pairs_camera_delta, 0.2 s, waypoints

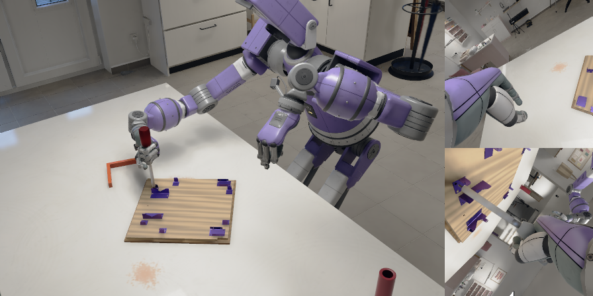R -270 52 1458, -35 57 -74, 93 18 -31, 0, tips 35 64 102, 20 38 67, 6 37 66, -10 35 60. L 121 34 1153, 6 84 55, 68 -43 59, 5, tips 15 -32 124, 15 -62 125, 7 -44 74, -10 -41 66. Base. Camera 983, -6 -84 -55

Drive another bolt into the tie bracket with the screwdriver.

R: position x=+0 y=+1 z=+1 rotation rx=+0.5 ry=-0.1 rz=+0.1 thumb thumb_x=-1 thumb_y=+1 thumb_z=+0 index index_x=+1 index_y=+7 index_z=-8 middle middle_x=+0 middle_y=+8 middle_z=-7 ring ring_x=-1 ring_y=+9 ring_z=-7 | L: position x=+0 y=+0 z=+0 thumb thumb_x=+0 thumb_y=+1 thumb_z=+0 middle middle_x=+0 middle_y=+0 middle_z=+0 ring ring_x=+0 ring_y=+0 ring_z=+0 | base forward=+0 left=+0 turn_left=+0.0
